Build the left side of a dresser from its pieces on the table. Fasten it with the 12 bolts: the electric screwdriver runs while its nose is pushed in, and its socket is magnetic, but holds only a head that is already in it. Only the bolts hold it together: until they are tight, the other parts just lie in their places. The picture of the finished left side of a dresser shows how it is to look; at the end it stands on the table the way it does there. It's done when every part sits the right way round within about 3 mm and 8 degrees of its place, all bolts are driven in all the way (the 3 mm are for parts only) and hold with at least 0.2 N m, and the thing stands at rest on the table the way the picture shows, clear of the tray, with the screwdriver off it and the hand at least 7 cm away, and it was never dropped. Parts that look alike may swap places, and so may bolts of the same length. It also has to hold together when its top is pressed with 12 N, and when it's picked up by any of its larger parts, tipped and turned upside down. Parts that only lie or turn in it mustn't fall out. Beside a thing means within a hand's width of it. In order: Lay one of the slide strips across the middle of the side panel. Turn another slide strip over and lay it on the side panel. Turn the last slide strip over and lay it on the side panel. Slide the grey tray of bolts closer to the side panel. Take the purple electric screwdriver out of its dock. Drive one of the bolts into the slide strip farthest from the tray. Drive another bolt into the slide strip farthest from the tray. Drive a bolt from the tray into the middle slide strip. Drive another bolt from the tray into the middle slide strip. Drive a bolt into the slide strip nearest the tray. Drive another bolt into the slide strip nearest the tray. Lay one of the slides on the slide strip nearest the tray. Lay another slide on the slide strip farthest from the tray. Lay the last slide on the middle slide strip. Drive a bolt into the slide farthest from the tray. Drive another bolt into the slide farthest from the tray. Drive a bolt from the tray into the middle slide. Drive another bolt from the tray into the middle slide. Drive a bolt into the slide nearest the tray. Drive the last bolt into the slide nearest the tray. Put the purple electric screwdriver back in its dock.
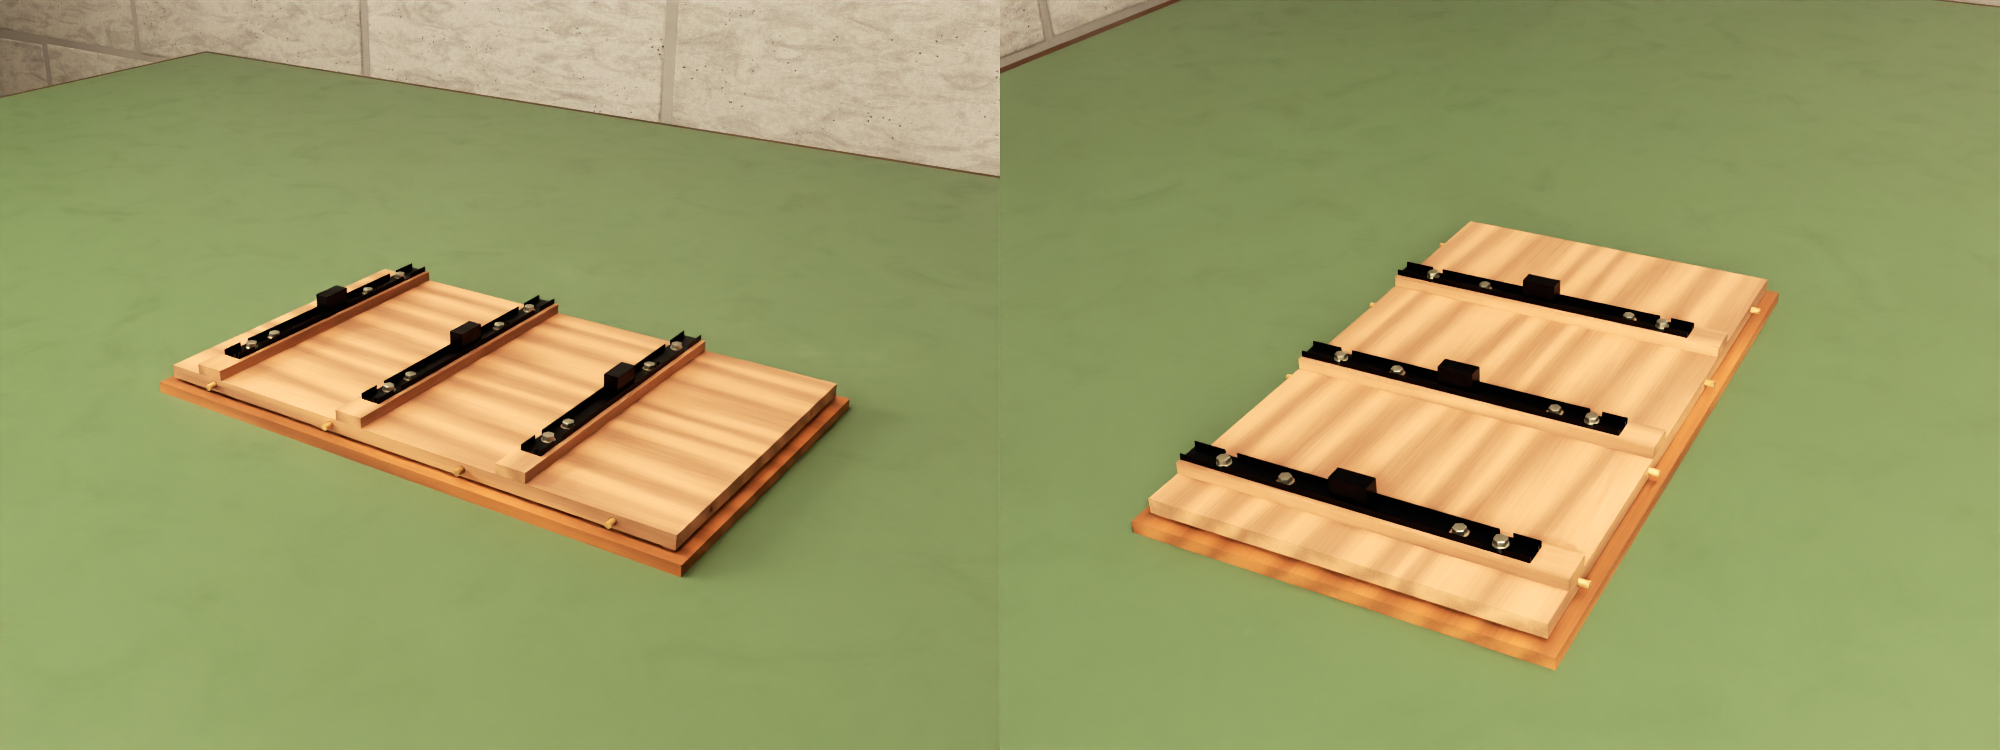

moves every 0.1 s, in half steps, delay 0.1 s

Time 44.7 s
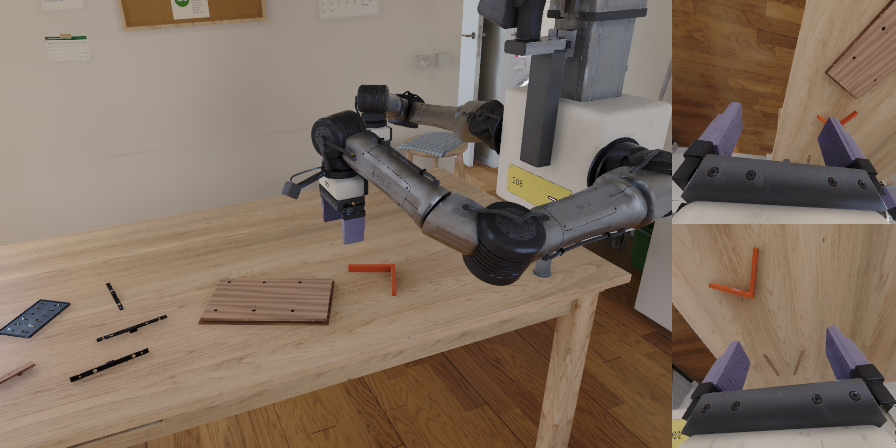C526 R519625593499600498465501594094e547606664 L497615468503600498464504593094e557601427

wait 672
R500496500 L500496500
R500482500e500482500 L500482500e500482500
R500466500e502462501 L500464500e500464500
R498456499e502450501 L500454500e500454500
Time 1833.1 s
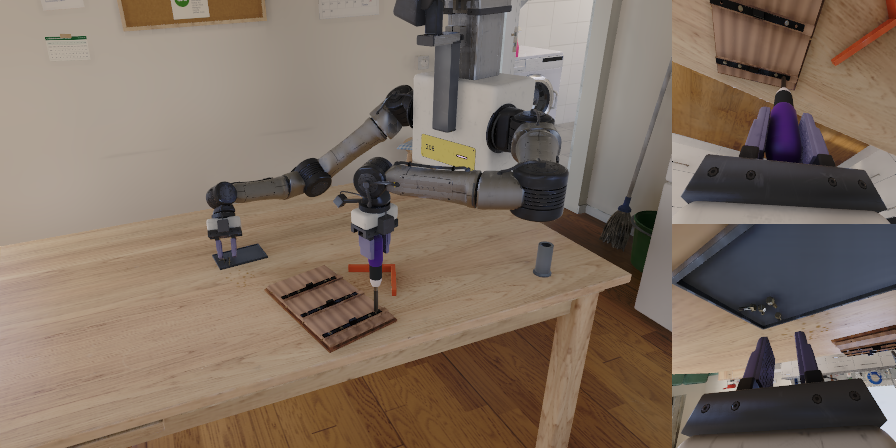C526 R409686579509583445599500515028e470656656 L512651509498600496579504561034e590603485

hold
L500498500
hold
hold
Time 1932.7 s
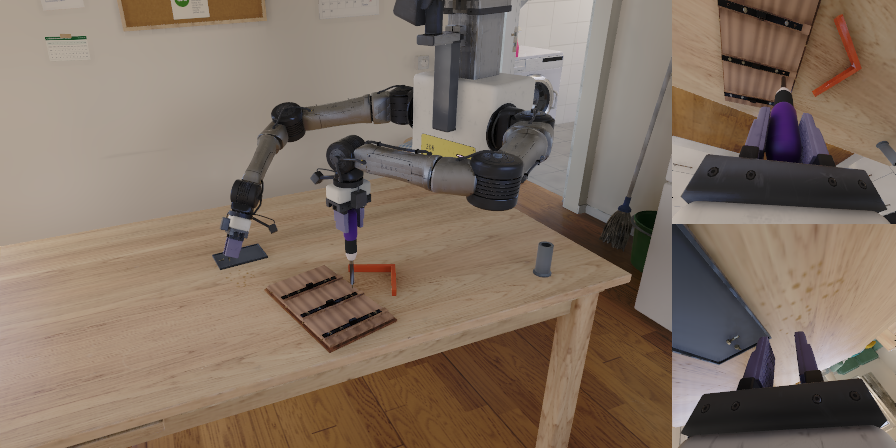C526 R407684580469588464534475409028e452611666 L498644529498600496579504561034e571600492

R449508536527502521500
R457508532522502517500
R470506522516502512500e501494483
R482506514509502507500 Le499504502
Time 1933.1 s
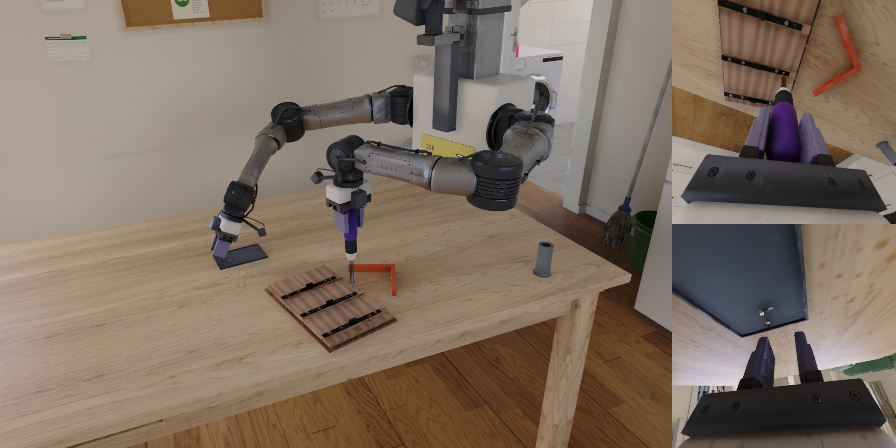C526 R397686588457588480535496406028e453610662 L498644529498600496579504561034e571600492

R492502504505500504500e501498493
L500498500e499504502
R498496499e500492497
hold
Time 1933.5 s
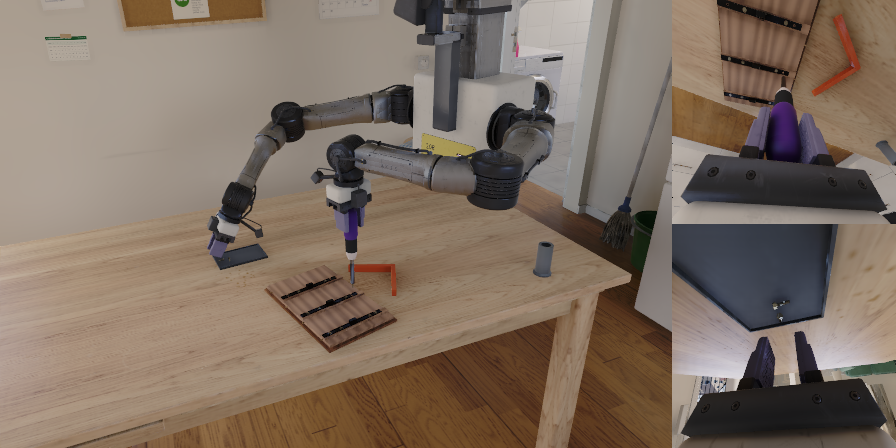C526 R396687589454587483535500406028e452611662 L498644529498600496579504561034e571601492

hold
hold
hold
hold
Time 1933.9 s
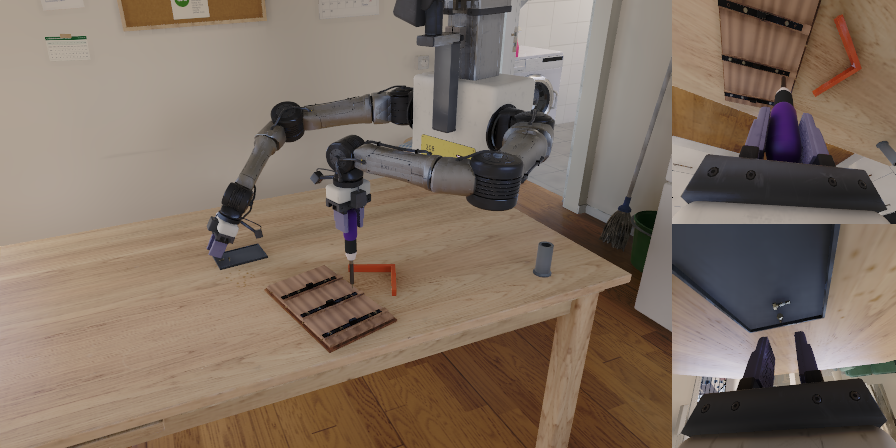C526 R396686589455587483535500406028e452610662 L498644529498600496579503561034e571600492

hold
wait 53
L500500500
L500504500
L500506500
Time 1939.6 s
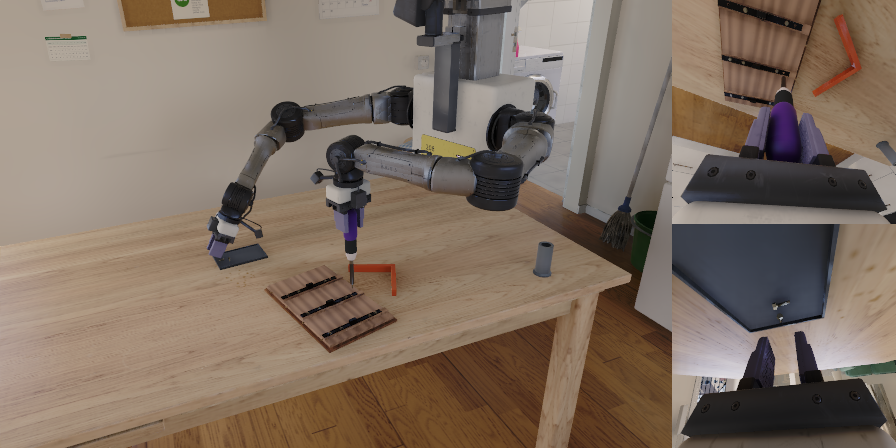C526 R396686589455587483535500406028e452610662 L498645529498600496579504561034e571601492

L498508499
L498510499
L497512500
L499512502
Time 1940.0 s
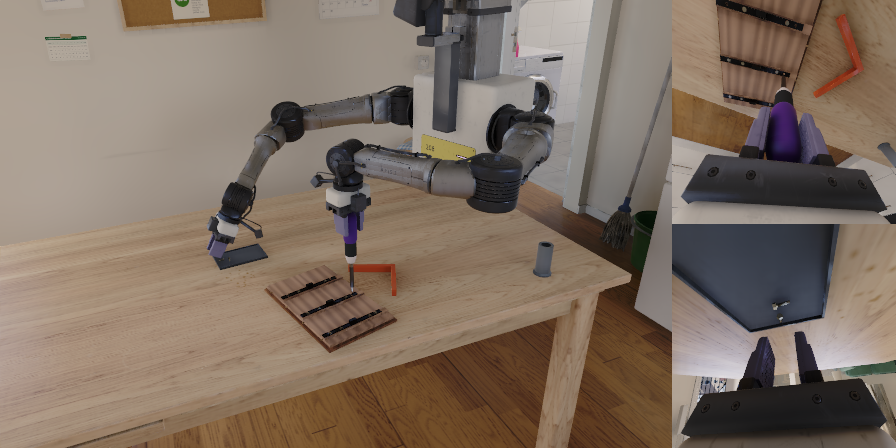C526 R396686589455587483535500406028e452610662 L498647529498600496579503561034e571602492

L497510500
L498508499
L500506500
L500506500
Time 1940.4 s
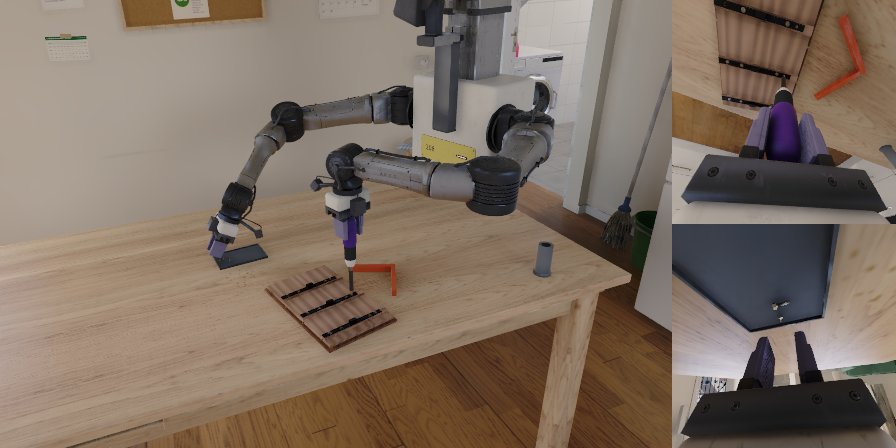C526 R396686589455587483535500406028e452610662 L498649529498600496579504561034e571603493

L500506500
L500506500
L500504500
L500504500
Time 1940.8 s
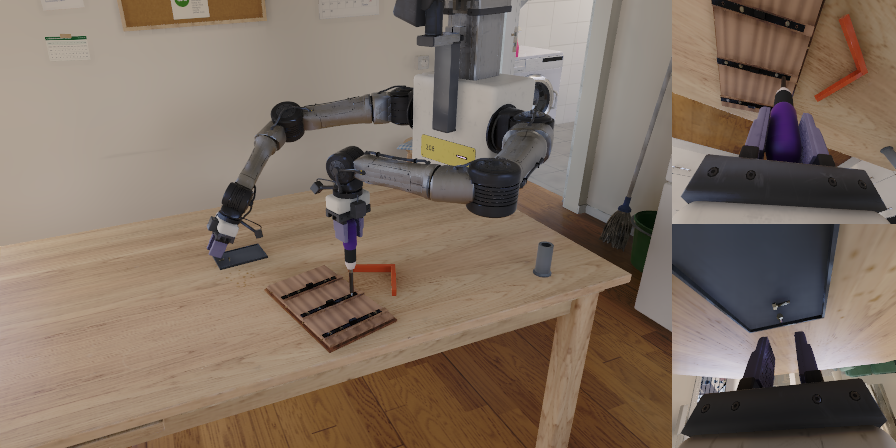C526 R396686589455587483535500406028e452610662 L498651529498600496579504561034e571604493

hold
hold
hold
hold
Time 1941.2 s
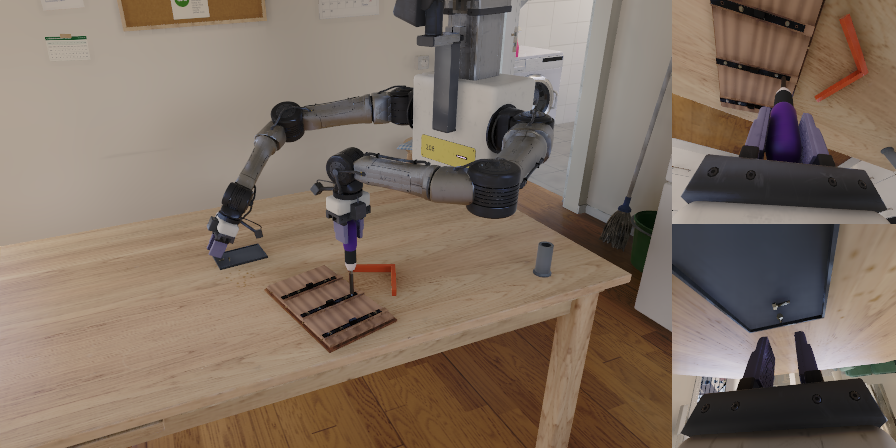C526 R396686589455587483535500406028e452610662 L498651529498600496579504561034e571604493

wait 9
L500498500
hold
L499500502
hold
hold
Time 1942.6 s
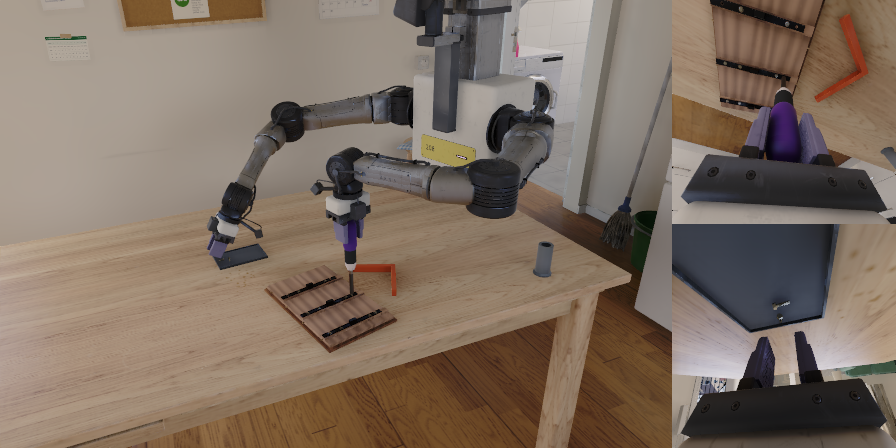C526 R396686589455587483535500406028e452610662 L498651529498600496579504561034e570604493

hold
hold
hold
hold
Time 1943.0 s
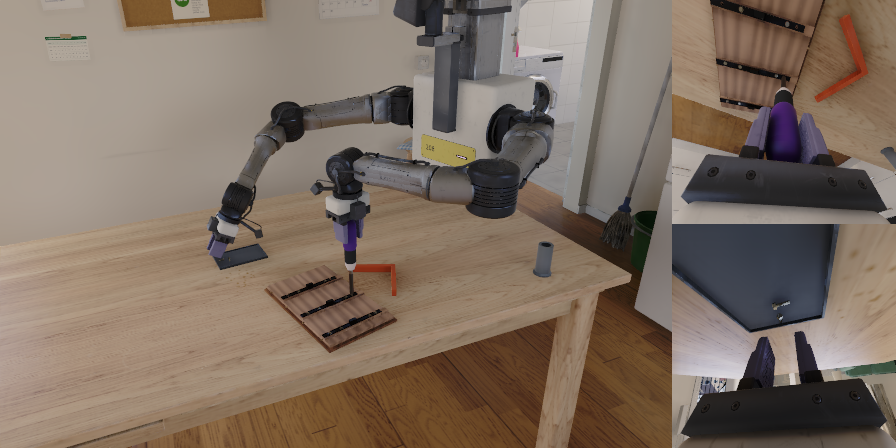C526 R396686589455587483535500406028e452610662 L498651529498600496579504561034e570604493

hold
hold
hold
hold
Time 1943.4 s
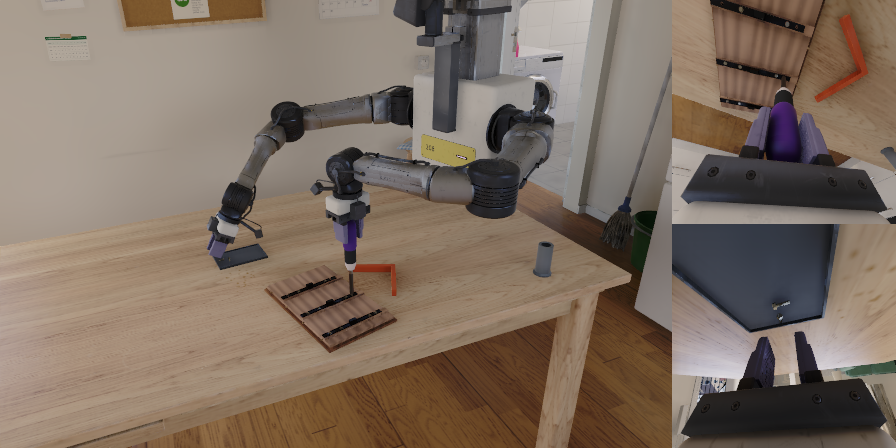C526 R396686589455587483535500406028e452610662 L498651529498600496579504561034e570604493

hold
L503498500
hold
L501500498
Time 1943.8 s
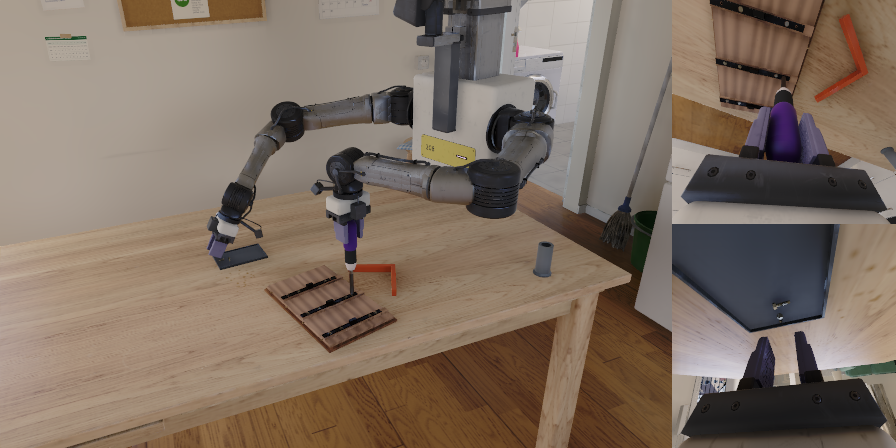C526 R396686589455587483535500406028e452610662 L498652529498600496579504561034e571604493

hold
hold
hold
hold
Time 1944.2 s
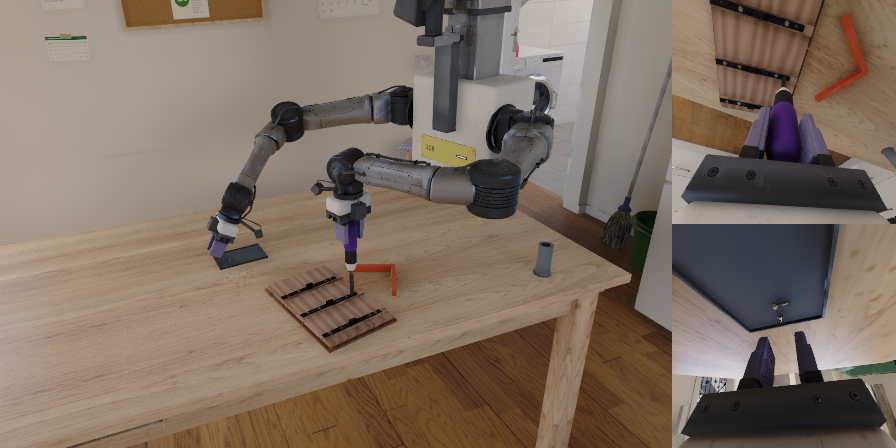C526 R396686589455587483535500406028e452610662 L498652529498600496579504561034e571605492

hold
hold
hold
hold
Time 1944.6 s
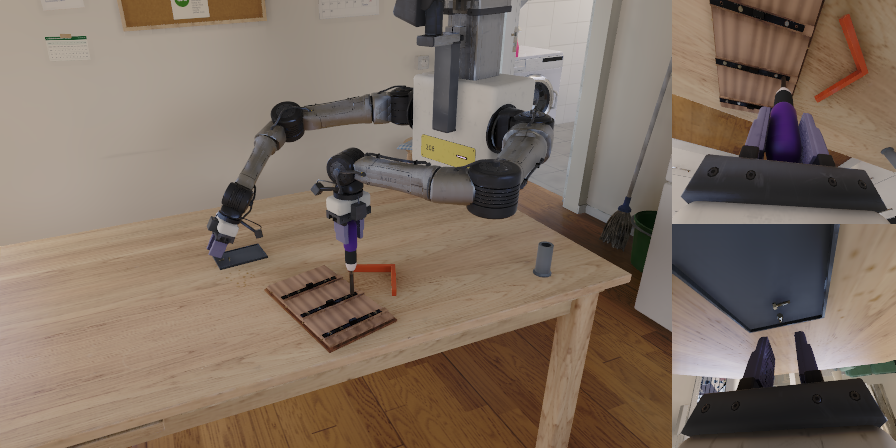C526 R396686589455587483535500406028e452610662 L498652529498600496579504561034e571605492

hold
hold
hold
L500502500
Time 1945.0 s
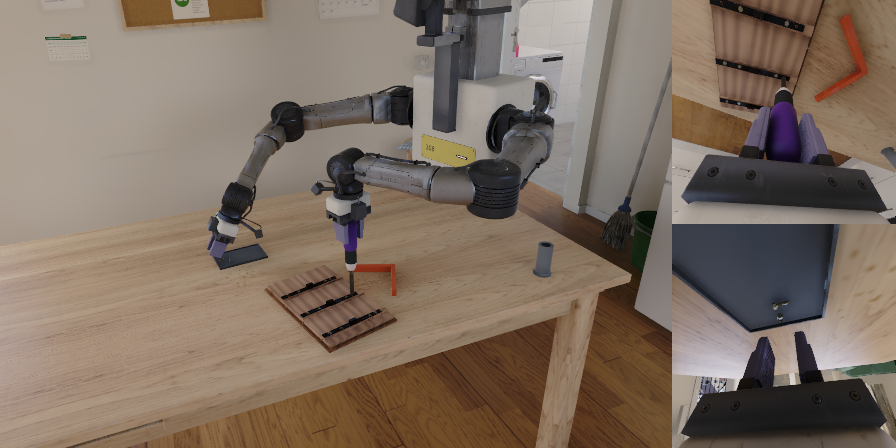C526 R396686589455587483535500406028e452610662 L498652529498600497579504561034e571605492

L500504500
L500508500
hold
hold
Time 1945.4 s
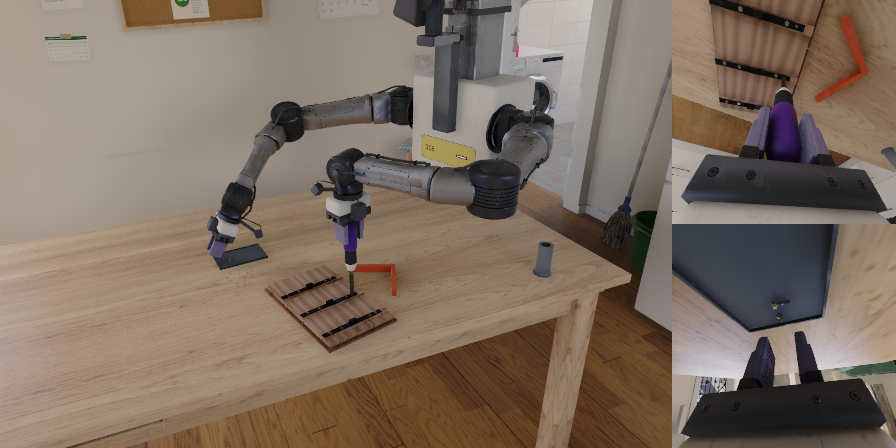C526 R396686589455587483535500406028e452610662 L498652529498600497579503561034e571605493

L500506500
L500508500
hold
hold
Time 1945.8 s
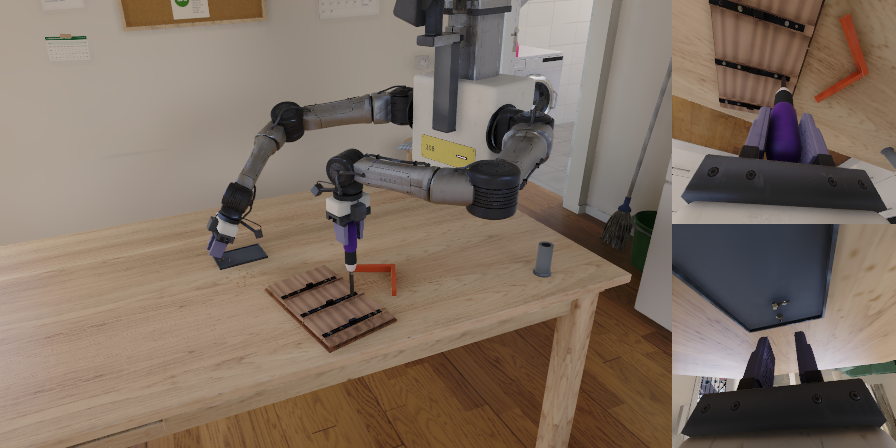C526 R396686589455587483535500406028e452610662 L498652529499600497579503561034e571605493

hold
hold
hold
hold
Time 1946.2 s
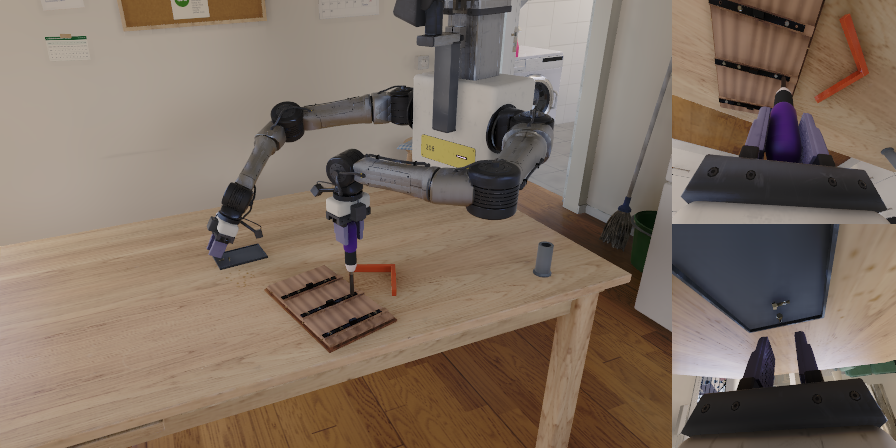C526 R396686589455587483535500406028e452610662 L498652529499600497579503561034e571605493

Le500542503
L500508500
hold
hold
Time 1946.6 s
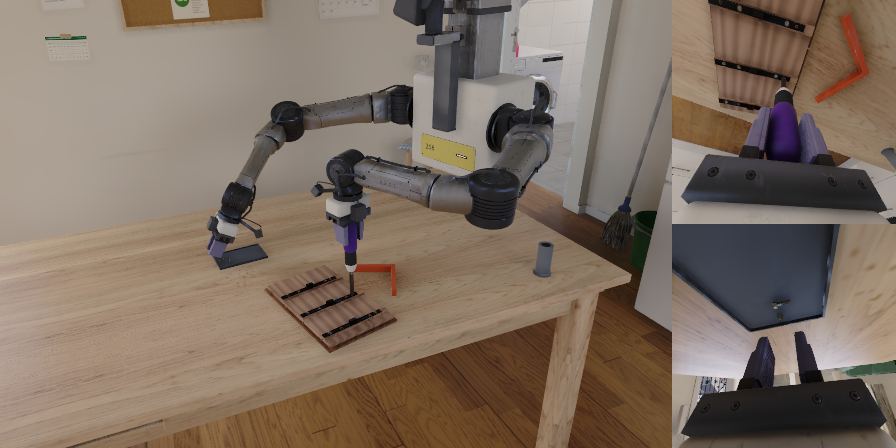C526 R396686589455587483535500406028e453610661 L498653529499600496579503561034e570610493

hold
hold
hold
hold
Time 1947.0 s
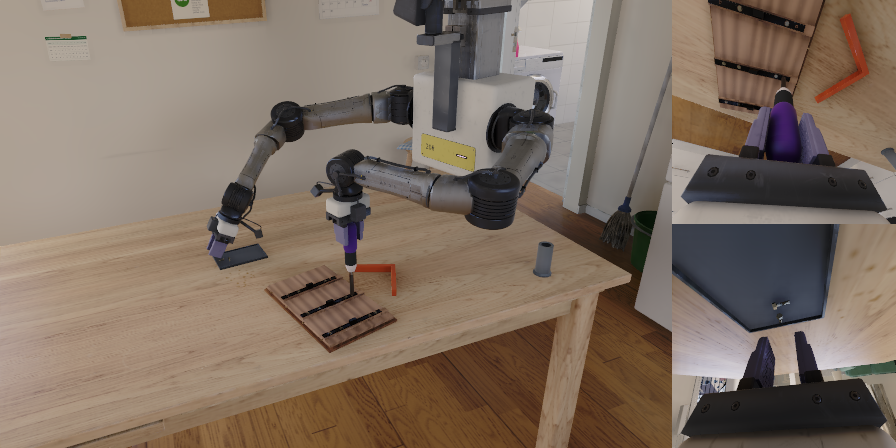C526 R396686589455587483535500406028e453610661 L498653529499600497579503561034e571610493

hold
hold
hold
hold
